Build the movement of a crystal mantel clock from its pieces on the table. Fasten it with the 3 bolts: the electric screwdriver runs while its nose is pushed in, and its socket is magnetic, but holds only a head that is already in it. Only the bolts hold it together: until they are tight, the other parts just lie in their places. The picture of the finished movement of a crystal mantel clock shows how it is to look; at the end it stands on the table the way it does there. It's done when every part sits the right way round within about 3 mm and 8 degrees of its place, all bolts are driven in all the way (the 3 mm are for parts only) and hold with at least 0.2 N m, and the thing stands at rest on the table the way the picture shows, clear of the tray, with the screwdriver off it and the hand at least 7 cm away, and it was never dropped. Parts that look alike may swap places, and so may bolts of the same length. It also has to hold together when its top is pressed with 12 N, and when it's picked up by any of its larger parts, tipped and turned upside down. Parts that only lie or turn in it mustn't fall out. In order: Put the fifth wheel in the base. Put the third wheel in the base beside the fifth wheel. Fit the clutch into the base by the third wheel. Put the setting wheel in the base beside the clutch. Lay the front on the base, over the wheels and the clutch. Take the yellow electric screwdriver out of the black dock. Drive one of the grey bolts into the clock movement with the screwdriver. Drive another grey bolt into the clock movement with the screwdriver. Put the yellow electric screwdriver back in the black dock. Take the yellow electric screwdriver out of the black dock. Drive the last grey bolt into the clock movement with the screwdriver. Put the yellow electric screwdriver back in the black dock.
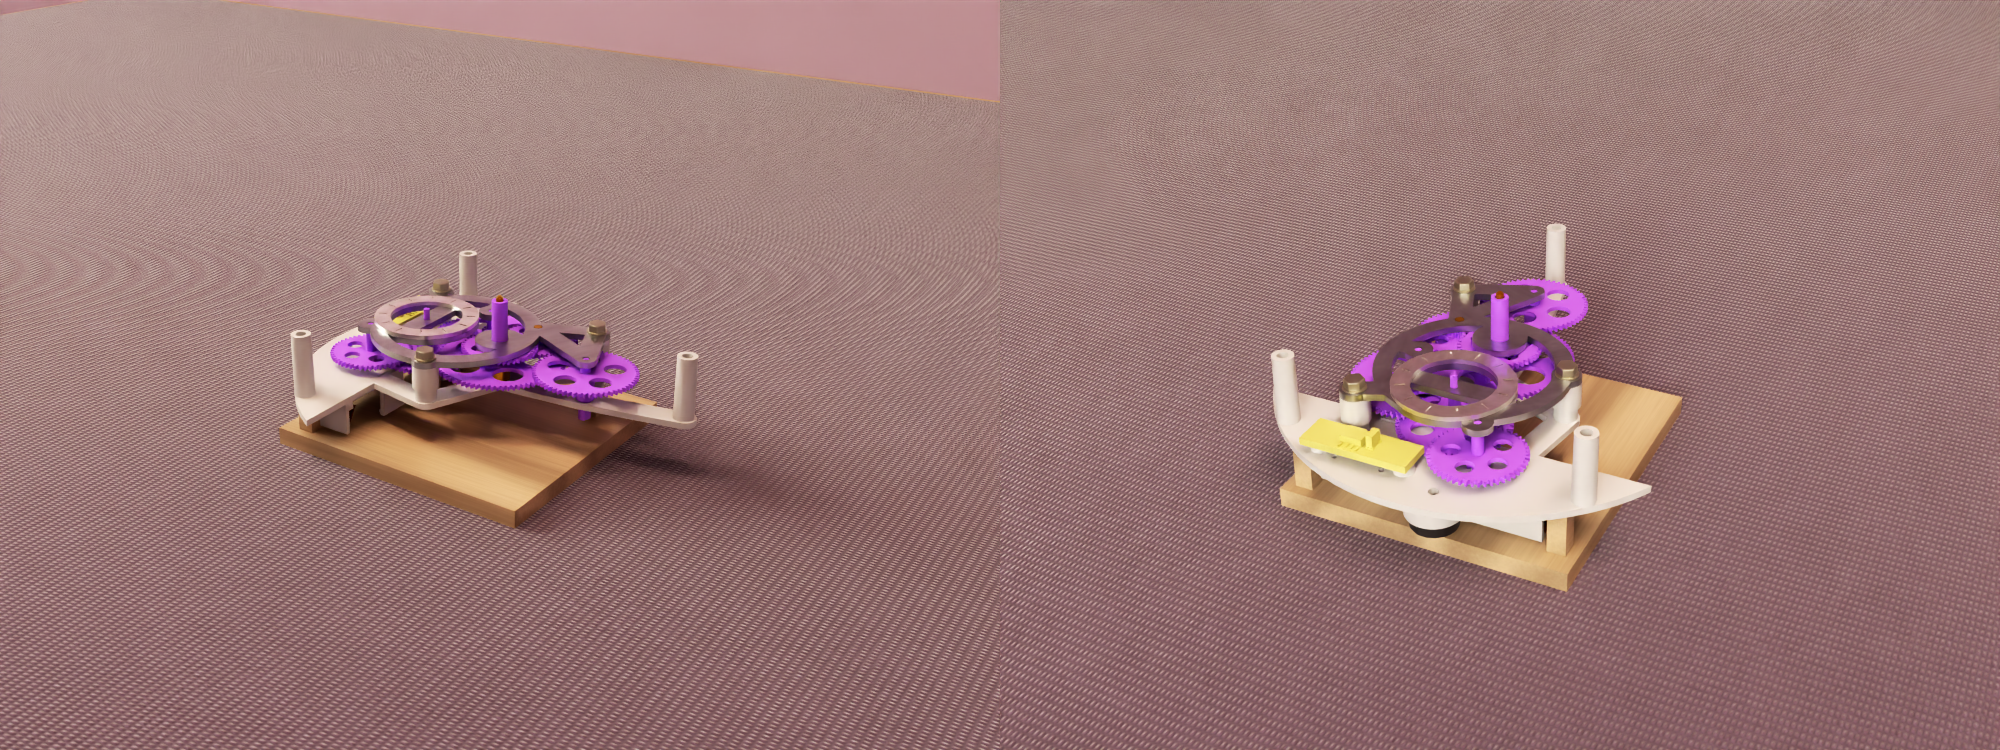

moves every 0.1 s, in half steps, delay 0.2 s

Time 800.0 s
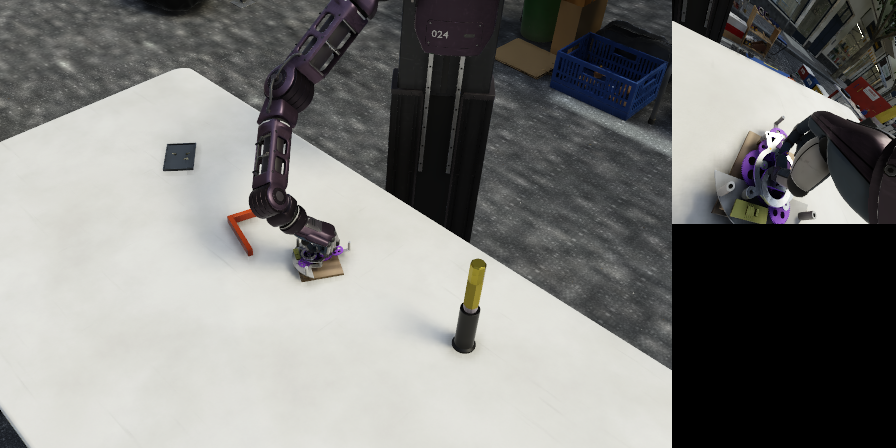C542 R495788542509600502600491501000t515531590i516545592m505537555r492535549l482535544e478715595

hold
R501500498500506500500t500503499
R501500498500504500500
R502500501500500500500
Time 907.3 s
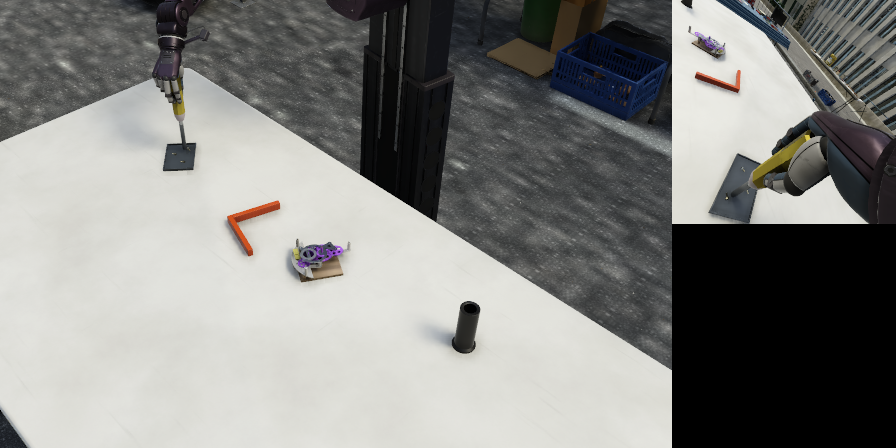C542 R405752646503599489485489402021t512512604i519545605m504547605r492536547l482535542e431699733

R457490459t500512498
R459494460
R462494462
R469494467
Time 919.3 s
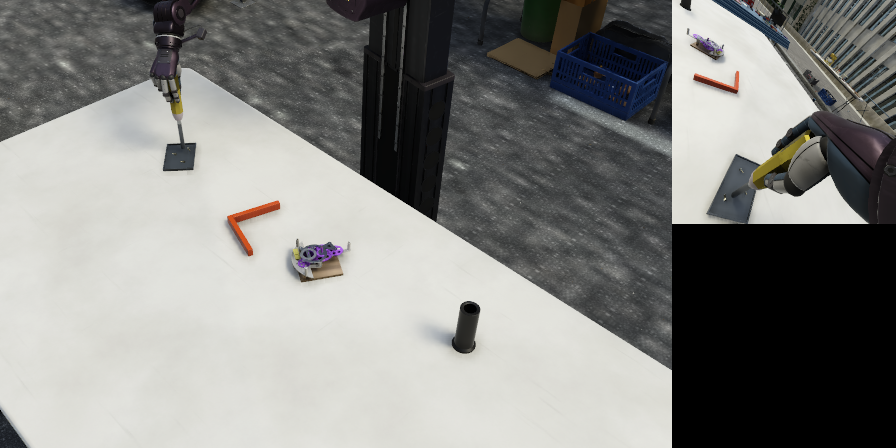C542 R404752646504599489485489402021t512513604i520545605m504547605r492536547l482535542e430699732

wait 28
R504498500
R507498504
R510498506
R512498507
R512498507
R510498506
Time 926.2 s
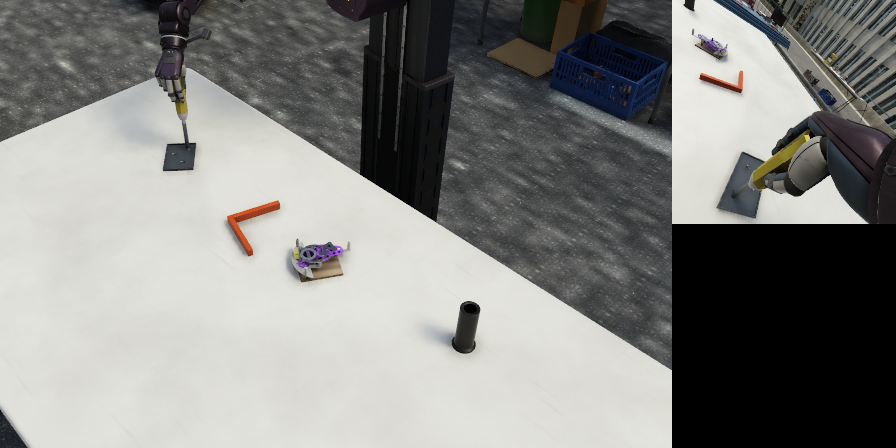C542 R406753648504599489485489402021t512513604i520545605m504547605r492536547l482535542e431698735

hold
hold
hold
hold
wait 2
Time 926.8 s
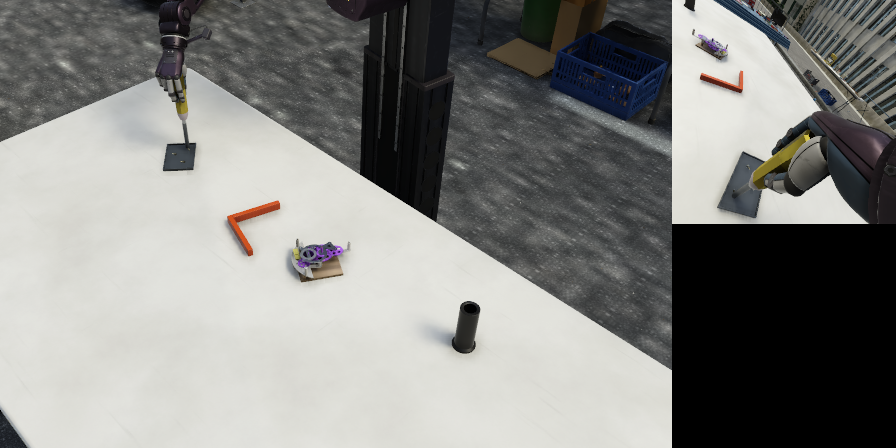C542 R406753648504599489485489402021t512513604i520545605m504547605r492536547l482535542e432698735

Re513524501
hold
hold
R504498498
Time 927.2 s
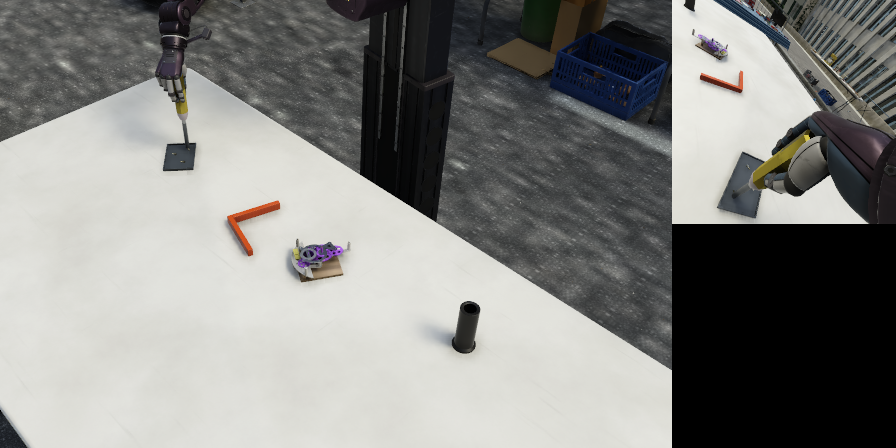C542 R406753648504599488485489402021t512513604i520545605m504547605r492536547l482535542e432700735

R505498492
R508498484
R509498478
R509498478
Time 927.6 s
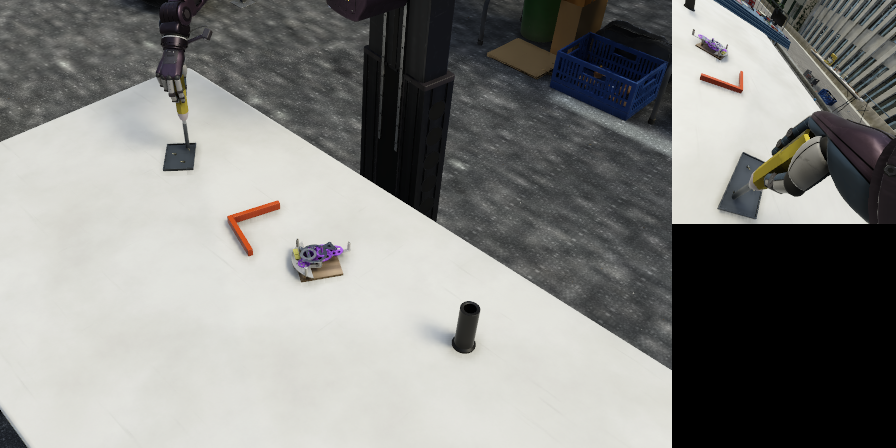C542 R407753648504599489485489402021t512513604i520545605m504547605r492536547l482535542e433702735

R512498477
R512498477
R512498477
R511496479
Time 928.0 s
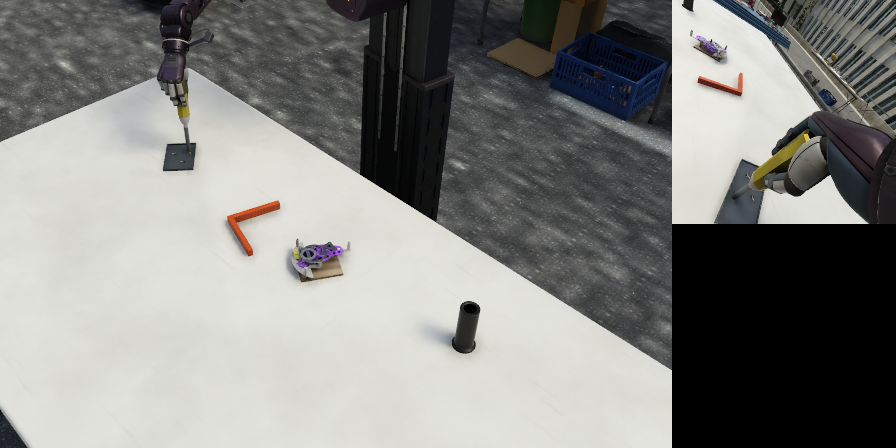C542 R408753643504599489485489402021t512513604i520545605m504547605r492536547l482535542e432703732

R510496480
R508498484
hold
hold
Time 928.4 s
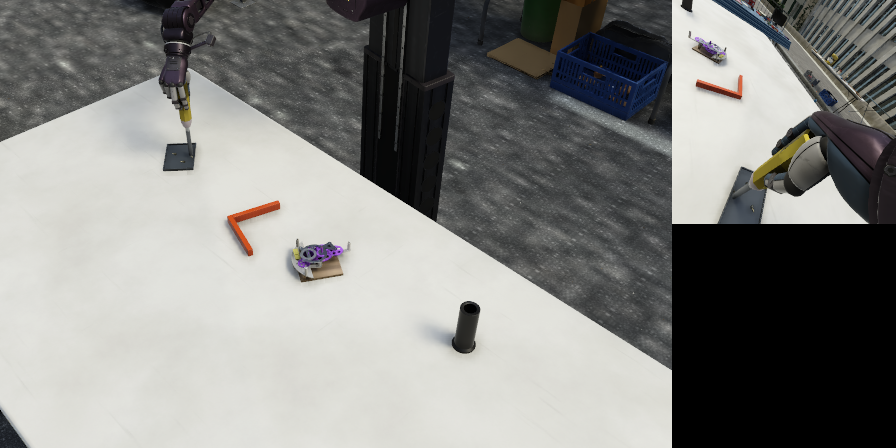C542 R410753639504599489485490402021t512513604i520545605m504547605r492536547l482535542e432705729

hold
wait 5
R503492499
R501480498
R492474495
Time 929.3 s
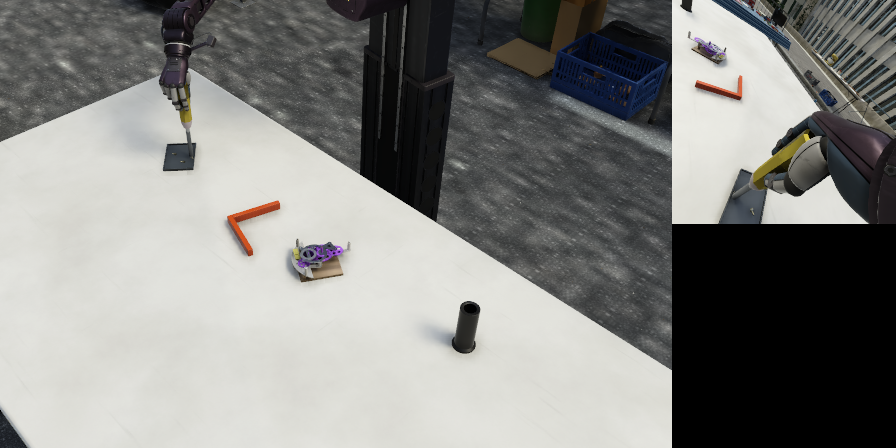C542 R410753639504599489485489402021t512513604i520545605m504547605r492536547l482535542e432705728

R471480489
R452488482
R443492478
R445494478t500512498
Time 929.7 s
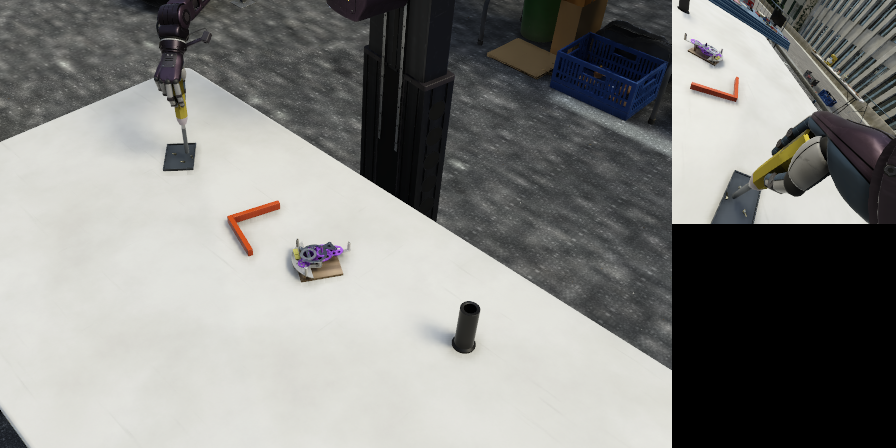C542 R406750638504599489485489402021t512513604i520545605m504547605r492536547l482535542e431704727

R449492480499500502500
R454492483
R461494487
R471496489
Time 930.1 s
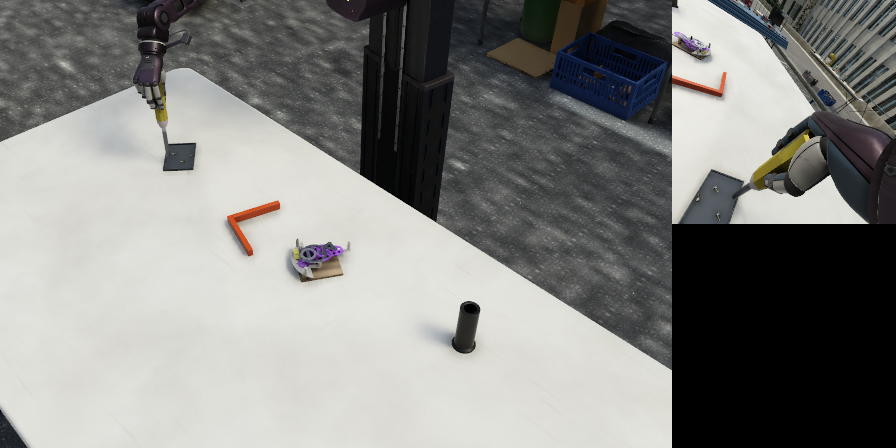C542 R395749633505599488485489402021t512512604i520545605m504547605r492536547l482535542e428704719

R481500493
R490502496
hold
hold
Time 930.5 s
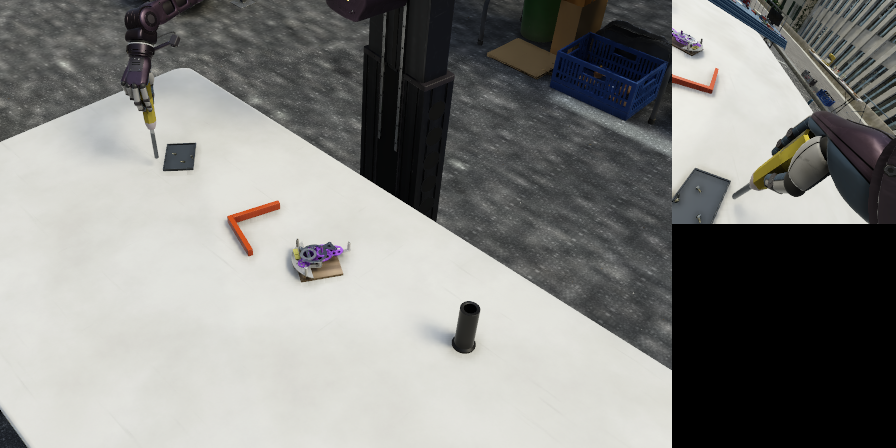C542 R389749632504599488485489402021t512512604i520545605m504547605r492536547l482535542e427704714

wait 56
R506496501
R517498506m500493497
R531500515
R544500525500500500500
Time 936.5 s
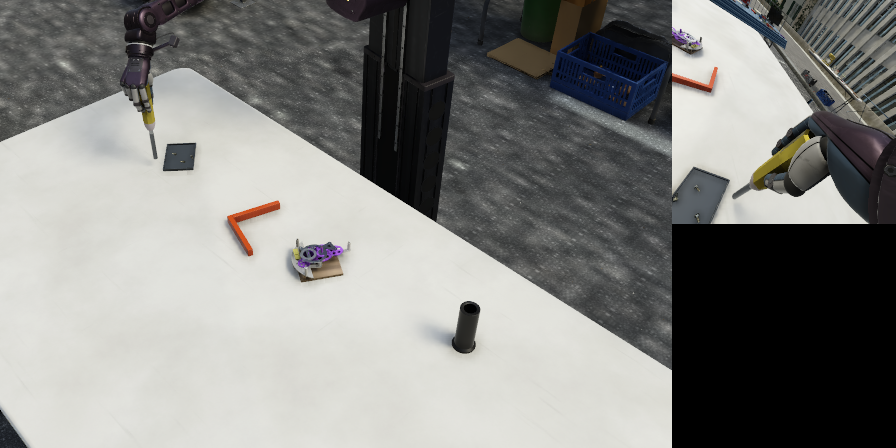C542 R389750632504599488485489402021t512512604i520545605m504547605r492536547l482535542e427704713

R550498529m500492496
R553498533499500497500
R554498531
R550498529
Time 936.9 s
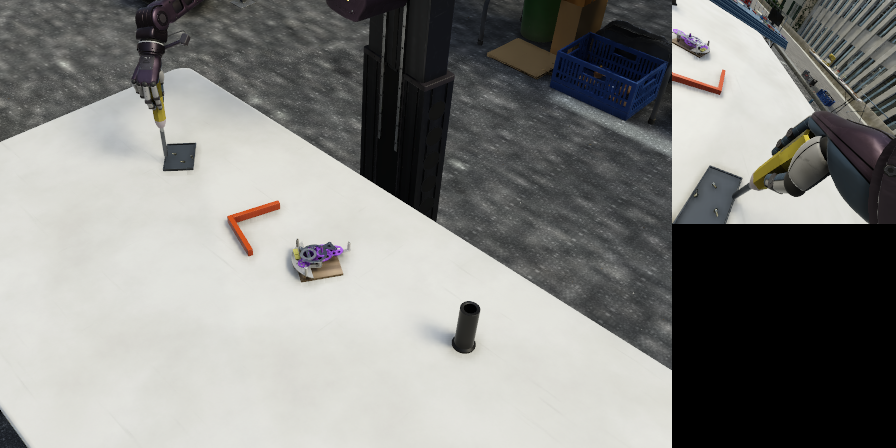C542 R396750636504599488485489402021t512513604i520545605m505547605r492536547l482535542e429704721

R546500524
R537506521
R529512514
R515516507
